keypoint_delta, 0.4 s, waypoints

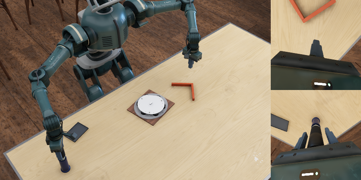R -379 1284 883, 0 100 0, 8 0 -100, 60. L 306 1334 1531, 0 100 0, -71 0 71, 0. Base. Camera 1432, -2 71 71, 100 2 0

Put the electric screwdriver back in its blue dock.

R499492500502500500502500500 L500500501499500499499500499 B500500500
